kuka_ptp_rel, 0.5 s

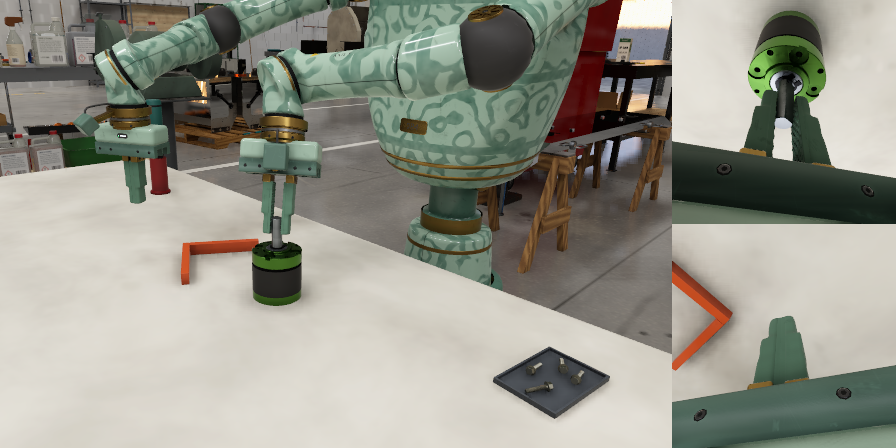R joints 67 36 -76 68 98 -94 29, 546 -274 102, 0 0 -100, 52 -86 0, 0. L joints 69 7 -91 82 84 -110 -27, 469 17 109, 24 19 -95, -63 77 0, 15. Torso joints 380. Base. Camera 915 600 367, -66 -68 -33, -72 69 3

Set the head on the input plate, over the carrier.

L: PTP_REL {A1 -0.45, A2 -0.08, A3 -0.13, A4 -0.51, A5 -0.74, A6 0.65, A7 -0.48}
L: GRIP(0.0)
